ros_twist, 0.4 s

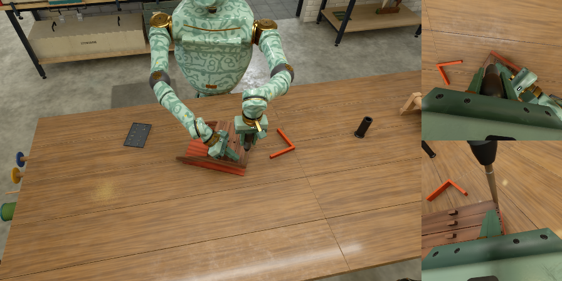R 635 150 91, 11 76 -64, 99 -14 1, 0. L 656 189 222, -1 0 -100, 17 -98 0, 34. Base. Camera 1370 120 1068, -64 -6 -77, -10 99 0

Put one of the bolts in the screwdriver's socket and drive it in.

right_twist: {linear: {x: 0.000, y: 0.000, z: 0.000}, angular: {x: 0.00, y: 0.00, z: 0.00}}
right_gripper: {position: 0.000}
left_twist: {linear: {x: -0.005, y: -0.003, z: 0.000}, angular: {x: 0.00, y: 0.00, z: 0.00}}
left_gripper: {position: 0.000}
cmd_vel: {linear: {x: 0.000, y: 0.000}, angular: {z: 0.000}}
